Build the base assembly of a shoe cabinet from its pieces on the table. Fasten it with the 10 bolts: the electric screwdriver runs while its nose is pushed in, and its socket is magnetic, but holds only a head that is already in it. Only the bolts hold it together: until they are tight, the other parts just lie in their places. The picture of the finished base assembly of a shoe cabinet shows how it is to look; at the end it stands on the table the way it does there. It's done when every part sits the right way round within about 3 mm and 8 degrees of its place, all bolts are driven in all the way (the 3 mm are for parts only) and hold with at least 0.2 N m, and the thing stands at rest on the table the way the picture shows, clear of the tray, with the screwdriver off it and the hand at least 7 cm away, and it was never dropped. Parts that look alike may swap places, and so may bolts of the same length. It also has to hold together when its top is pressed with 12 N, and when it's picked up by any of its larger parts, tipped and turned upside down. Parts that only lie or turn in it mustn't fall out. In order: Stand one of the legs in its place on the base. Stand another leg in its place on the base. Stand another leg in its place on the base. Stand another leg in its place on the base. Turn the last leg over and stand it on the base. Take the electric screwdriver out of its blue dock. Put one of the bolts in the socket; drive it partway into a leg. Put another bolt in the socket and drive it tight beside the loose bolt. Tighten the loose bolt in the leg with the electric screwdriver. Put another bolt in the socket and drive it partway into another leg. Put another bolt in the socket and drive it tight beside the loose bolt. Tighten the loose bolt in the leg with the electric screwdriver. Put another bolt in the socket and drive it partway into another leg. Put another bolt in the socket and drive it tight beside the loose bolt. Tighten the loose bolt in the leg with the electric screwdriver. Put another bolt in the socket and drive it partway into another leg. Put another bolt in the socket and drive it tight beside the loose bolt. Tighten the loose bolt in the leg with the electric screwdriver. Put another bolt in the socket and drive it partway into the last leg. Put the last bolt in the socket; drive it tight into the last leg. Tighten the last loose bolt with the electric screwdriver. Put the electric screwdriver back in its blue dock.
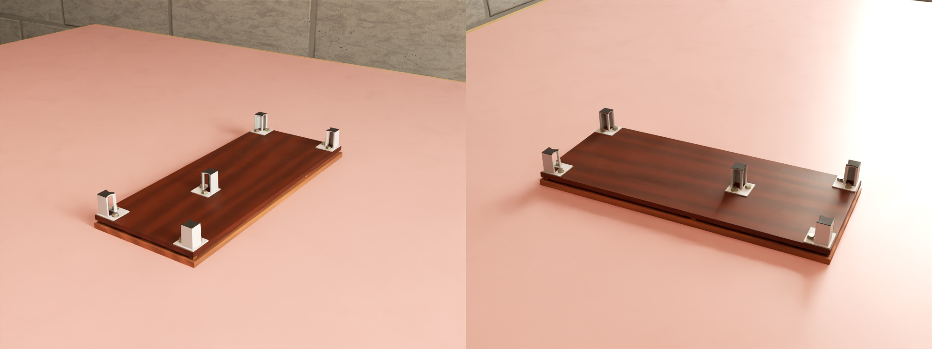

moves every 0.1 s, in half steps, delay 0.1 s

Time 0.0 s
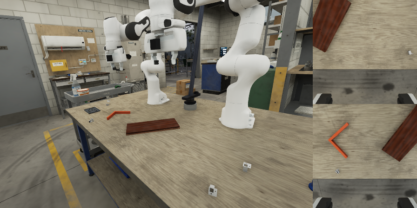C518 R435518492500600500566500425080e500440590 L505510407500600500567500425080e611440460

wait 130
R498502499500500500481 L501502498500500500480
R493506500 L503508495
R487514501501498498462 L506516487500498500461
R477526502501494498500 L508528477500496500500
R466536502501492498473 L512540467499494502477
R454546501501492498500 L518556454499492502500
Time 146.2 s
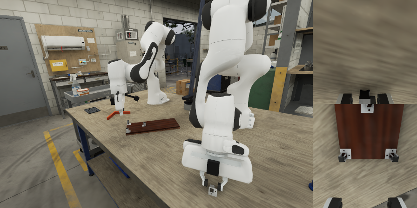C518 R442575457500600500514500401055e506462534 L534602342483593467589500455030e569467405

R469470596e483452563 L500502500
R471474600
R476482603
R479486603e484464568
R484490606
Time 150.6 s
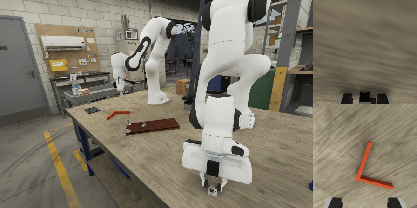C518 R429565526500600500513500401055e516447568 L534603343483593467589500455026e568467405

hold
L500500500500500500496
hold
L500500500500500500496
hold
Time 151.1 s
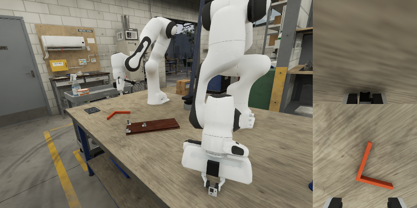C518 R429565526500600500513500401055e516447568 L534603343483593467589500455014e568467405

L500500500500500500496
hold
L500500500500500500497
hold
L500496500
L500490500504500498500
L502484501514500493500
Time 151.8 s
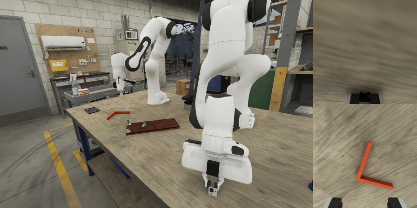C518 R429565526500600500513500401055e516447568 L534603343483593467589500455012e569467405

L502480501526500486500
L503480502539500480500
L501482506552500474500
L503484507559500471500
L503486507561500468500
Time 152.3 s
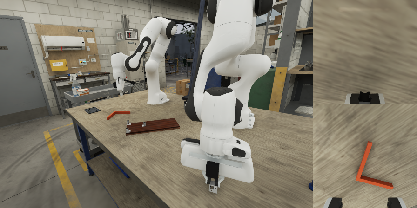C518 R429565526500600500513500401055e516447568 L534599343499600498589500455012e576462406

L506490506561500468500
L503492507563500469500
L503494507563500469500
L503498507561500468500
L502502504555500471500
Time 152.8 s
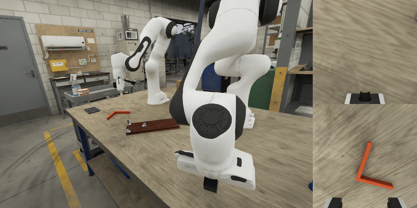C518 R429565526500600500513500401055e516447568 L535596344523587545589500455012e572472397

L502504504547500476500
L502508504534500484500
L503512502521500490500
L503514499
L500512500
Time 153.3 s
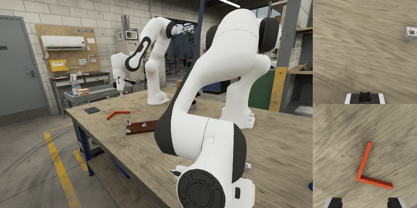C518 R429565526500600500513500401055e516447568 L536597345536561571589500455012e567493387

L498508499
L497508498
L498508496
L498508496
L496510495
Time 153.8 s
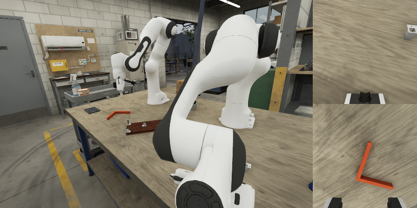C518 R429565526500600500513500401055e516447568 L535599345537559572589500454012e567497386

L496510495
L496510495
L496510495
L496508495
L496506495
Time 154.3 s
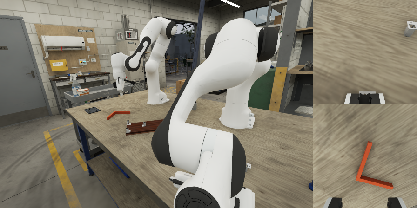C518 R429565526500600500513500401055e516447568 L535600343537559572589500455013e566499386

L496506495
hold
hold
hold
hold
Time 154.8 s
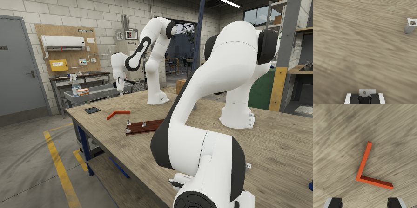C518 R429565526500600500513500401055e516447568 L534601342537559572589500455012e566500385

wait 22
L500502500500500500518
hold
hold
L500500500
hold
L500500500495500504500
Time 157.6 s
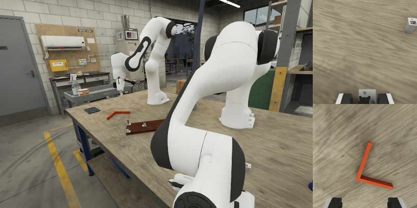C518 R429565526500600500513500401055e516447568 L534601342537559572589500455030e566501385

L500502500488500507500
L498500499476500511500
L500500500465500518500
L501500498453500524500
L501502498445500529500
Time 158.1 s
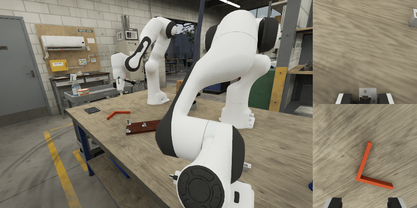C518 R429565526500600500513500401055e516447568 L534602342530575559589500455030e569484391

L498500499440500530500
L498500499439500532500
L497500501444500531500
L499500502453500524500
L500498500465500518500
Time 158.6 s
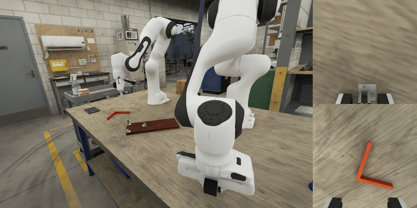C518 R429565526500600500513500401055e516447568 L534602342507599515589500455030e574465403

L500500500475500513500
L499500497486500507500
hold
L500500500
hold
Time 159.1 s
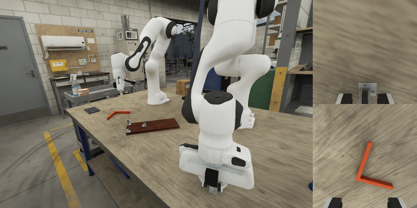C518 R429565526500600500513500401055e516447568 L534601342499600499589500455030e574464405

hold
hold
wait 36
L500500500500500500495
hold
L500500500500500500495
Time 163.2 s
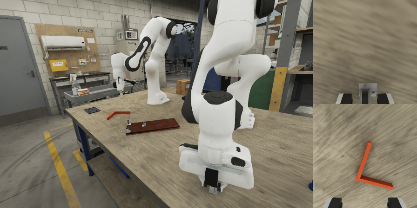C518 R429565526500600500513500401055e516447568 L534602342499600499589500455030e574464405

L500500500500500500495
hold
L500500500500500500495
hold
L500500500500500500495
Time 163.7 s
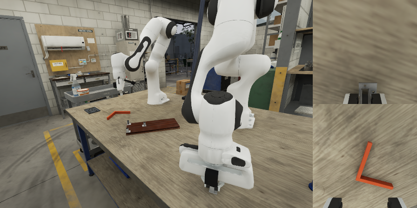C518 R429565526500600500513500401055e516447568 L534602342499600499589500455015e574464405

hold
L500502500500500500496
hold
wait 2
L500496500
L500488500
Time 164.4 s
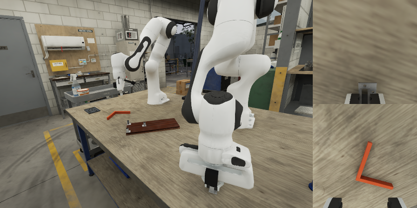C518 R429565526500600500513500401055e516447568 L534601342500600499589500455012e574464405

L499480509500504500500
L497472519500510500500
L496470536500520500500
L494470553501530498500
L492478576501540498500
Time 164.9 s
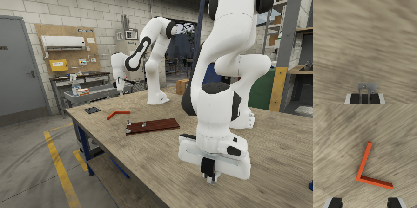C518 R429565526500600500513500401055e516447568 L533595349500600499582500443012e577458410

L490486593500550500500
L492492604500556500500
L491492606503556499500
L489492605503556499500
L489492605501558498500
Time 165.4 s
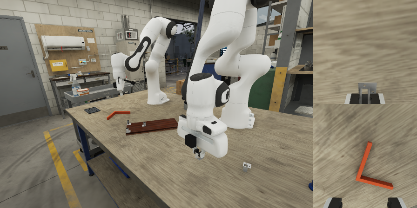C518 R429565526500600500513500401055e516447568 L530592375499600499545500411012e581450421

L488494607500558500500
L486494610502556501500
L486494610503556499500
L487494608501558498500
L487496608501558498500
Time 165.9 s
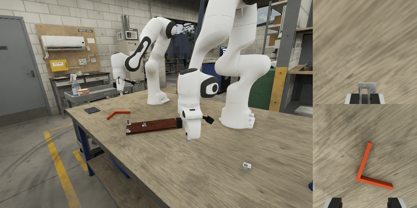C518 R429565526500600500513500401055e516447568 L526590404500600499493499400012e582446432

L487496608500558500500
L484496609502558501500
L484496609502556501500
L488498611501556498500
L489496609501558498500
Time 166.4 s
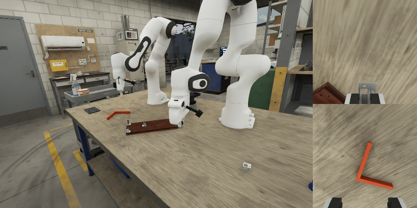C518 R429565526500600500513500401055e516447568 L523589430499600499448499415012e583444440

L490496608503558499500
L491494609502558501500
L491494609500556500500
L487496608500556500500
L486500598502552501500
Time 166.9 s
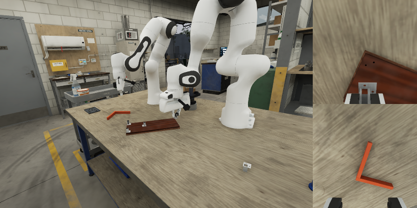C518 R429565526500600500513500401055e516447568 L520587461500600499409499458012e582443450

L491504584502546501500
L494510565503534499500
L496512547501524498500
L497514527502514501500
L498514511502506501500
